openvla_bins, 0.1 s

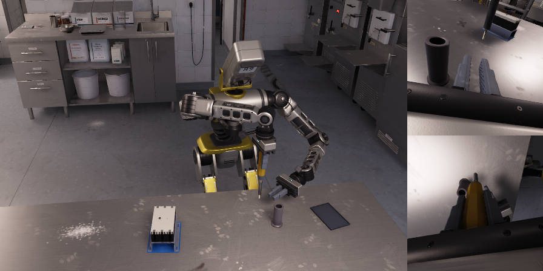R 227 110 1498, -1 87 49, -30 -47 83, 28. L 295 256 1620, -80 42 -44, -60 -40 70, 15. Base. Camera 1864, 0 -87 -49

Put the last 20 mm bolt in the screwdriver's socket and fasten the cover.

112 130 122 128 128 128 0 130 127 129 128 128 128 36 128 128 128
